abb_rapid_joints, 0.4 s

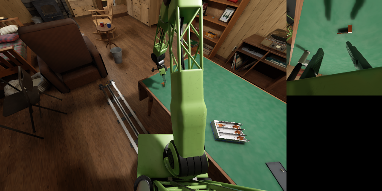R joints -6 43 118 -29 41 -60, 694 -11 98, -25 -35 -90, 97 -2 -26, 69. Torso joints 638. Base. Head 0 54. Camera 13 195 790, 59 0 -81, 0 -100 0
MoveAbsJ [-6.0,42.6,117.9,-28.5,41.0,-59.8], vmax, fine, tool0;
g_MoveTo 68.6;
Set_torso [638.2];
Set_base [0.0,0.0,0.0];
Set_head [-0.1,54.1];

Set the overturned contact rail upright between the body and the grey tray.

MoveAbsJ [-8.9,44.2,117.0,-38.5,46.6,-46.9], vmax, fine, tool0;
